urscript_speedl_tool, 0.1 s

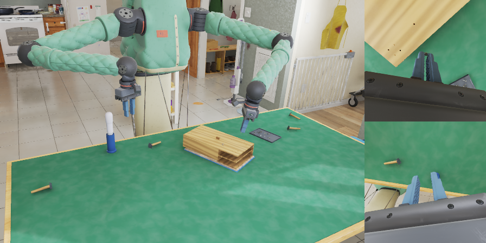R -223 534 1250, 1 100 0, -64 1 -77, 24. L 313 647 1338, -18 98 3, 7 -1 100, 6. Base. Camera 766, 1 42 91, 100 -2 0

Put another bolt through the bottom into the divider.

speedl(in_tool([0.000, 0.000, 0.000, 0.00, 0.00, 0.00]), a=5) # right
rq_move(199) # right
speedl(in_tool([0.087, -0.066, 0.049, 0.04, 0.27, 0.01]), a=5) # left
rq_move(255) # left
set_base([0.000, 0.000, 0.00])
